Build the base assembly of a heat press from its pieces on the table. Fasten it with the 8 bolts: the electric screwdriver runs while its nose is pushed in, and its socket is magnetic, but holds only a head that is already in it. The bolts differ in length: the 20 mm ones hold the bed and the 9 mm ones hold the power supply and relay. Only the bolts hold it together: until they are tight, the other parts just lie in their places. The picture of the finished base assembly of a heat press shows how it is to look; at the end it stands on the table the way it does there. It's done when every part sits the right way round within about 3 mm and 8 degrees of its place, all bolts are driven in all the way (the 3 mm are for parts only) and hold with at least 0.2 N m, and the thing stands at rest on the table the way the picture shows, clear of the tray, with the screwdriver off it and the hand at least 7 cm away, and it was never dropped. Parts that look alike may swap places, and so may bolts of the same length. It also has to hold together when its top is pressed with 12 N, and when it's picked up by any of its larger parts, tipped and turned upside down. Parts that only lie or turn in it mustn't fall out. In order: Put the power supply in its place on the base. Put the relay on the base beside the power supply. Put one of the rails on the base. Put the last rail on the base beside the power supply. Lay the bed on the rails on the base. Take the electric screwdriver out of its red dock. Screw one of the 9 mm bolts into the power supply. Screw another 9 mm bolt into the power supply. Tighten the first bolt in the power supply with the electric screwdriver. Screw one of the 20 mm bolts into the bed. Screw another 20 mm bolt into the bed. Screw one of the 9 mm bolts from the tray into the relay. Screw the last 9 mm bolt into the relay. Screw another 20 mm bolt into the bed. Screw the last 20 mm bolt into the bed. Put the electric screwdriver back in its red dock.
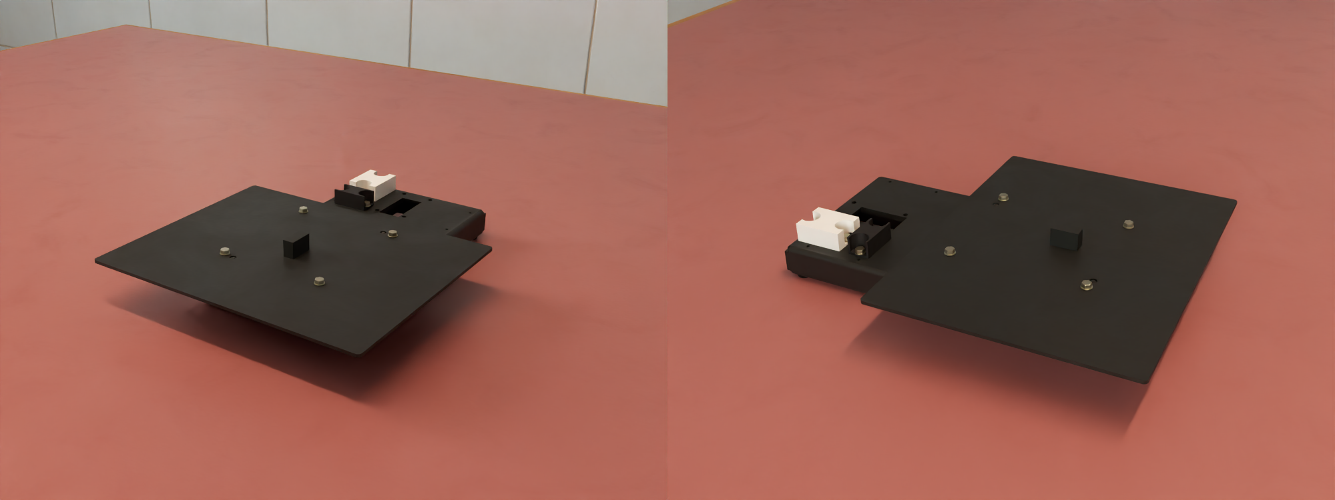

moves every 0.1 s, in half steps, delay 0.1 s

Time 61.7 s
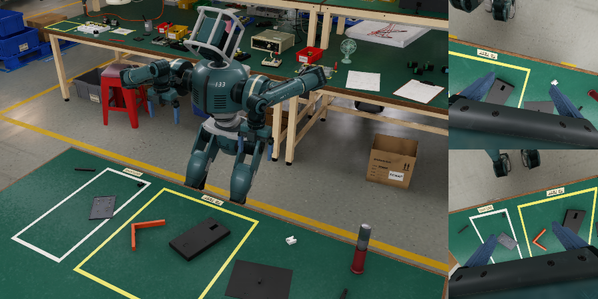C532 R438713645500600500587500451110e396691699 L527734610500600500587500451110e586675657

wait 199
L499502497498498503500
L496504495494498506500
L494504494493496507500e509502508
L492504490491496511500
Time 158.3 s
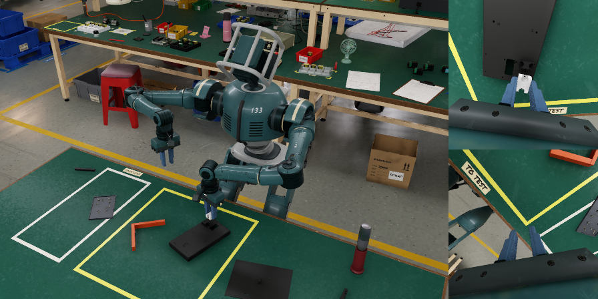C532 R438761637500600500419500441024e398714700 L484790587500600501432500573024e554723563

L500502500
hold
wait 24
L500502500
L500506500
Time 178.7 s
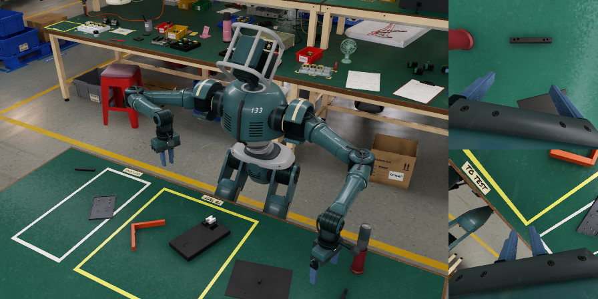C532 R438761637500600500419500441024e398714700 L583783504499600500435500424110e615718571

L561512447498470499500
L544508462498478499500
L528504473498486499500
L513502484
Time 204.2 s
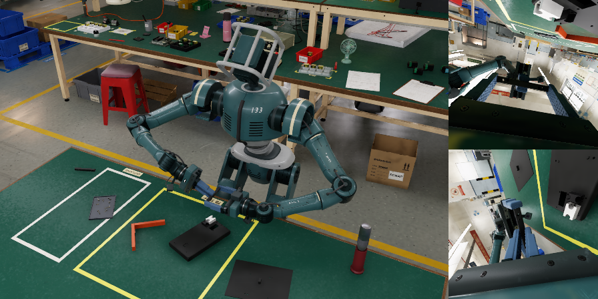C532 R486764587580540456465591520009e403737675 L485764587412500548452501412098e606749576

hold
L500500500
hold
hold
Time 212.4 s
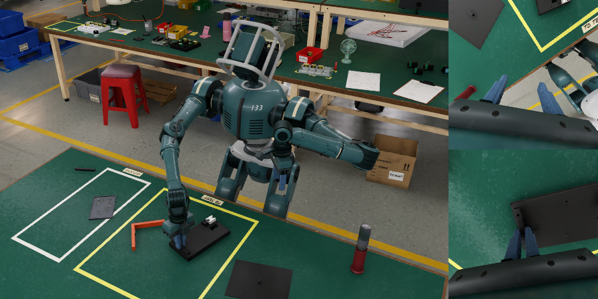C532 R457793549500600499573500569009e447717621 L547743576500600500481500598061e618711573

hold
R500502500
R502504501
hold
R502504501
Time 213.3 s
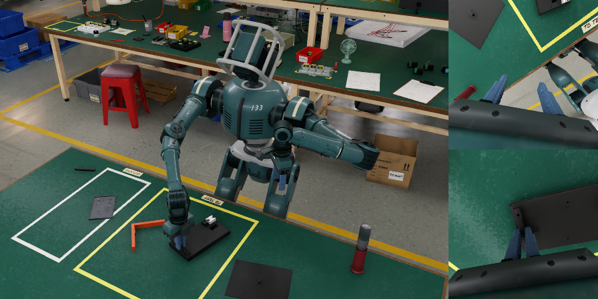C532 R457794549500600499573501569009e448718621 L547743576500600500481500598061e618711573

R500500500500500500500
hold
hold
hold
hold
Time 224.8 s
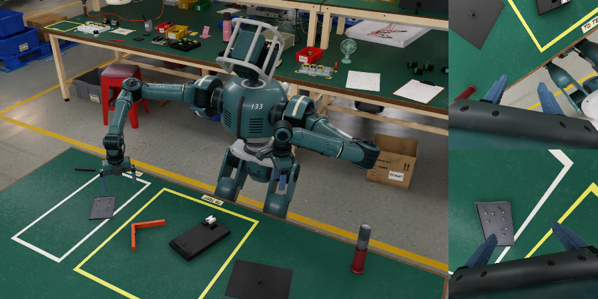C532 R384781627500600499596500528110e398703699 L547743576500600500481500598061e619710573

R425500578502514501500
R426502580500514500500
R426502580500514500500
R429504580500514500500
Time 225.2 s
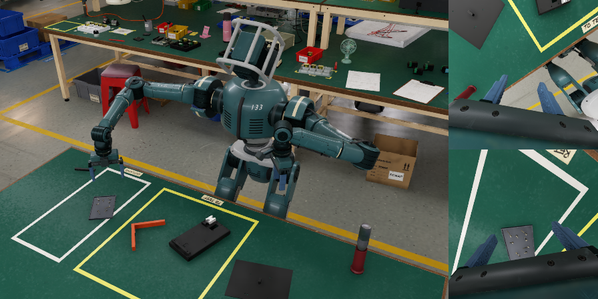C532 R368781643500600499598500518110e399707711 L547743576500600500481500598061e618710573

R430506578502514501500
R428506577502514501500
R426506576500514500500
R427508579500514500500
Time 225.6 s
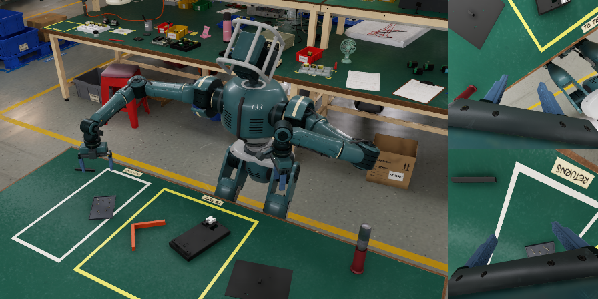C532 R353782660500600499600500508110e401709715 L547743576500600500481500598061e618710573

R427512579502514501500
R430512574502514501500
R438510565502512501500
R452506552499510502500
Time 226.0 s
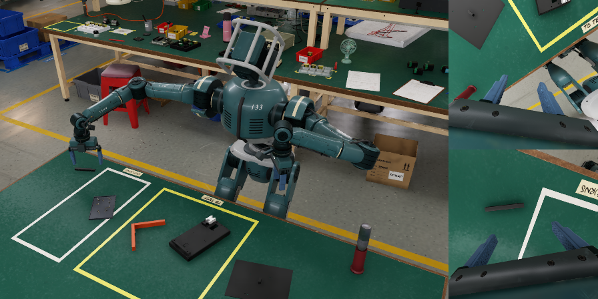C532 R338784676500600500600500497110e400710713 L547743576500600500481500598061e618710573

R467504536499506502500
R480502520
R491502506502502501500
hold
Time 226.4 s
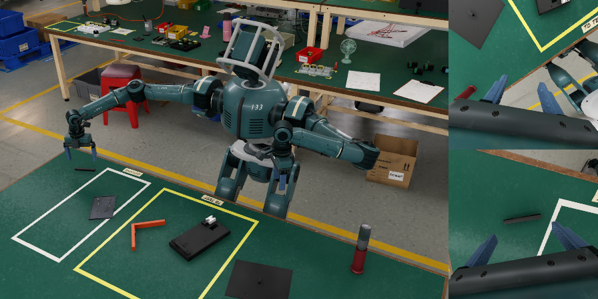C532 R332785682500600499600500494110e399711710 L547743576500600500481500598061e618710573

hold
hold
hold
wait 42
R502506501
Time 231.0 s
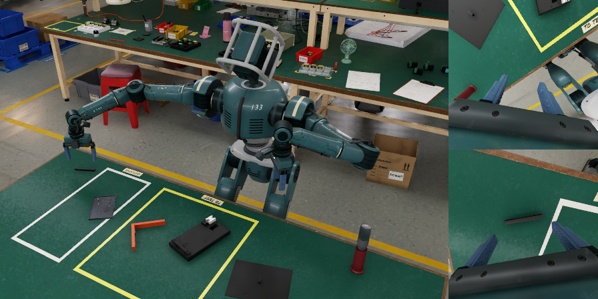C532 R332785682499600500600501493110e399711710 L547743576500600500481500598061e618710573

R501514503500502500500
R501526506500504500500
R501534506500504500500
R501542506500504500500
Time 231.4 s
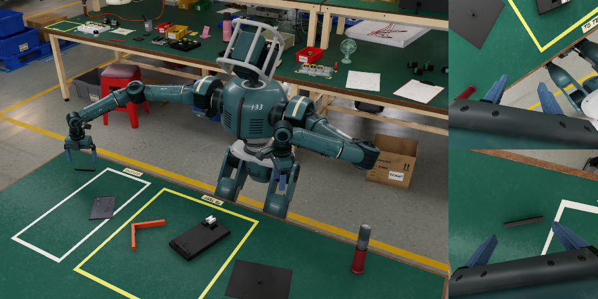C532 R332790683499600500600501491110e399713709 L547743576500600500481500598061e618710573

R501544506500506500500
R502540504
R502532501
R500524500
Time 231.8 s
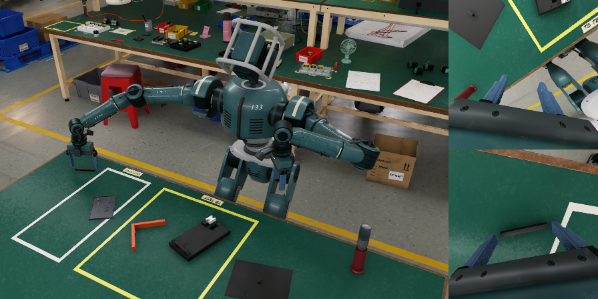C532 R332798684500600500599500488110e399716706 L547743576500600500481500598061e618710573

R498516499
hold
R500502500
hold
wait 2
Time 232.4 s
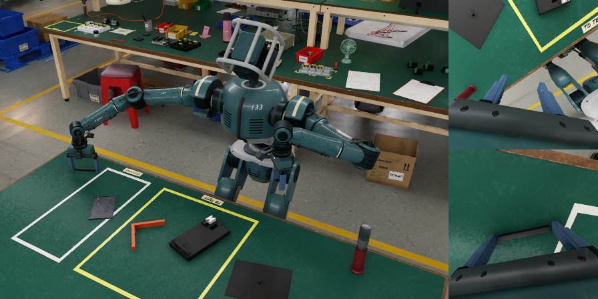C532 R332801684499600500599501488110e399717705 L547743576500600500481500598061e618710573

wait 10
R500500500500500500460
R500500500500500500460
R500500500500500500460
R500500500500500500460
R500500500500500500490
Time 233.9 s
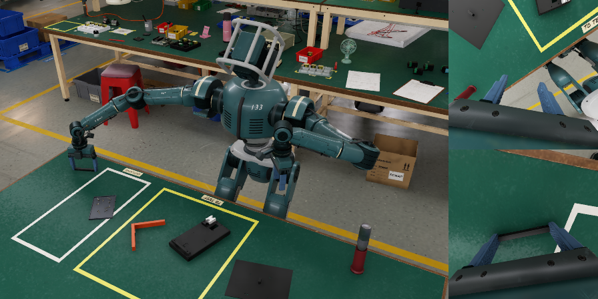C532 R332801684499600500599501488098e399717705 L547743576500600500481500598061e618710573

R500496500500500500490
R500490500500500500490
R500482500
R500474500
R499468502
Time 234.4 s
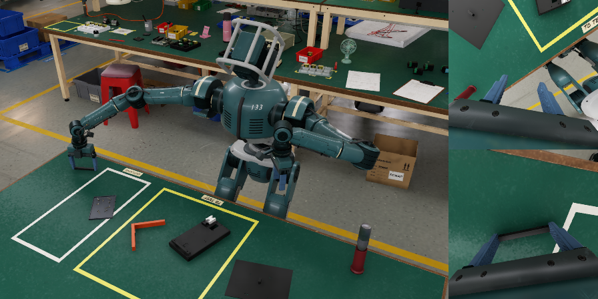C532 R332798684499600500599501488098e399716707 L547743576500600500481500598061e618710573

R500464500
R500468500
R500476500
R500484500
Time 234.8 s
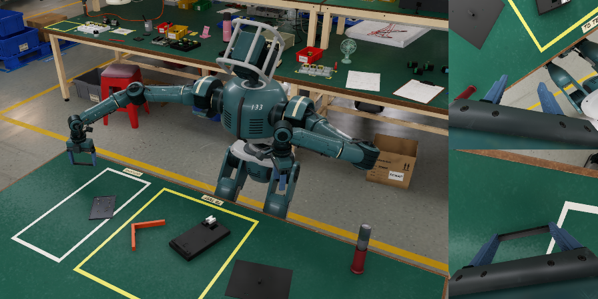C532 R332791684499600500599501488097e399713710 L547743576500600500481500598061e618710573

R500490500
hold
R500498500
Re498492496
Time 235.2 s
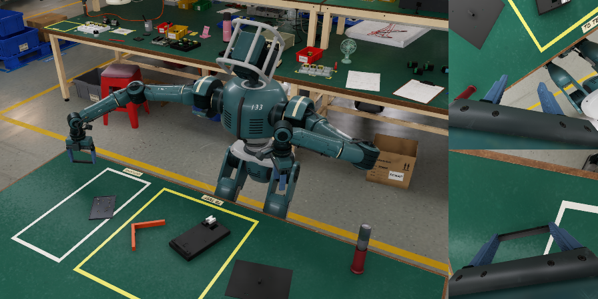C532 R332789684499600500599501488097e399713710 L547743576500600500481500598061e618710573

hold
hold
hold
hold
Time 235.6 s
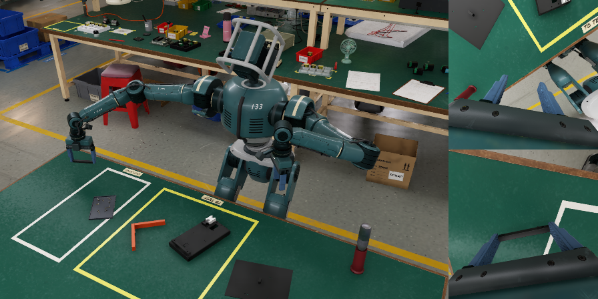C532 R332789684499600500599501488097e399712710 L547743576500600500481500598061e619710573

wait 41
B500497500
B500489500
B500481500
B500475501
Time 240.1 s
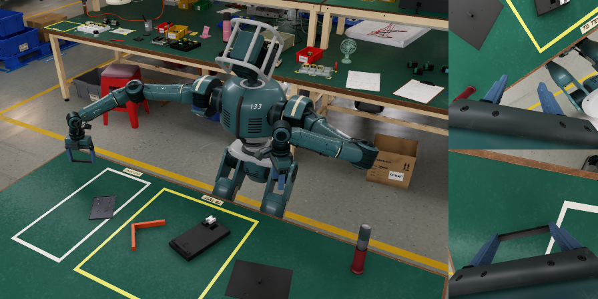C532 R329789686499600500599501488097e396712712 L544743578500600500481500598061e615710575

B500475501
B500480501
B500490500
hold
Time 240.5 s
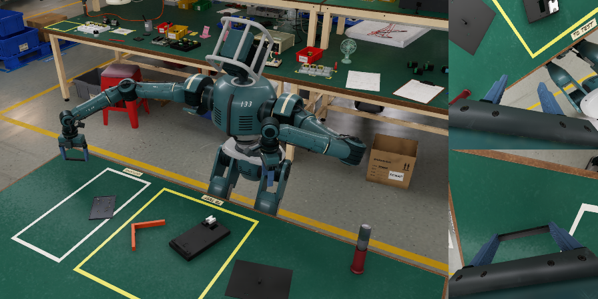C532 R321790690500600500599500488097e388712715 L536742582500600500481500598061e608710579

hold
hold
hold
hold
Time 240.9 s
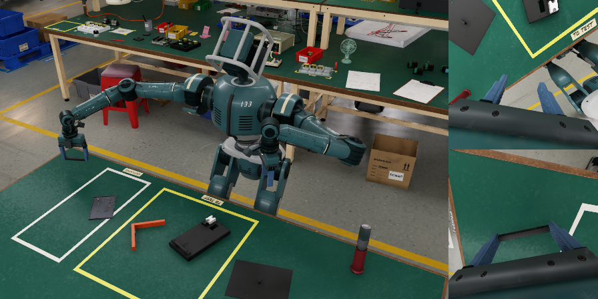C532 R321789690499600500599501488097e389712715 L537743582500600500481500598061e608710579

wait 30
R505498496500496500500 L496500499503498502500
R514496490498490499500 L487502501508496505500
R530490479497478498500 L473506504514490512464
R550486468497464498500 L460512507524484518500
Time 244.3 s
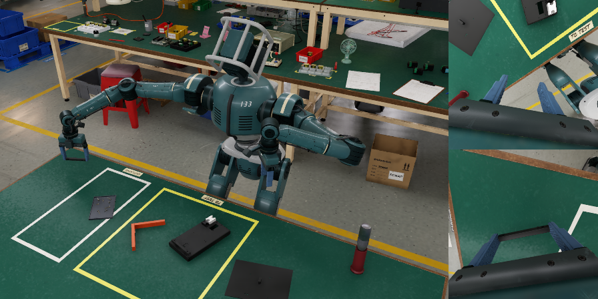C532 R323789688500600499600500493097e389711718 L535743582497600504479495598061e608711579

R568480458495452497500 L447516508535480523500
R582478448493444496500 L436518506542478527500
R589478444491438496500 L429520506546476528500
R592478443491436496500 L426524507549474527500
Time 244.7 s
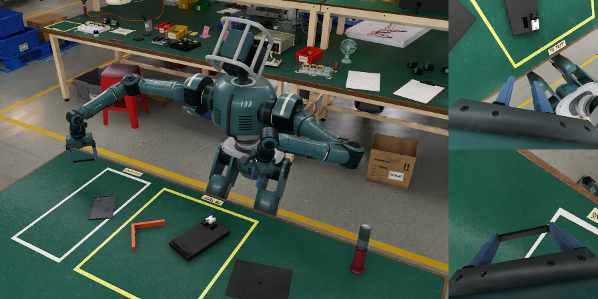C532 R338785679502600496595499530097e393710729 L523746584478594528468466589026e606716578

R591478442489436498500 L426526507550476526500
R591480442489436498500 L427528505553478525500
R588480443489438498500 L429530506552480522500
R588482443489438498500 L433532507548482517500
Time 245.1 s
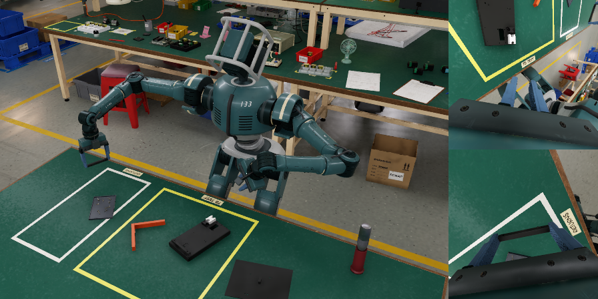C532 R358780667506599491572502570097e395711733 L507752585456572554464431563025e602725577

R588484443488438500500 L440530511539486514500
R588484443487438501500 L452528514528490511500
R588484443486438503500 L466524516517494507500
R589484444486438503500 L477518516508498503500
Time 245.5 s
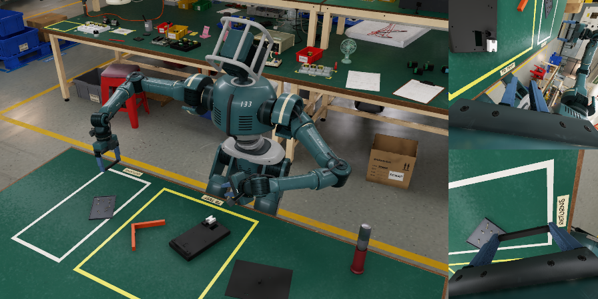C532 R376777655511598486534509594097e394710732 L496758587444551565467414539025e597733577

R591484445486438503500 L488510511
R591484442485438505500 L496504507
R591484442482438505500e485488464
R591484442482438505500
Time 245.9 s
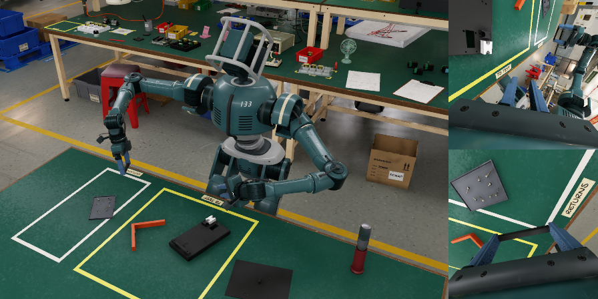C532 R396773643515597482488520597097e392709726 L493760589444550566468413538025e595734577

R592484443482438505500
R592486443483438508500e484486444
R591486442482440510500
R589488441480440508500e487480429 L500500500
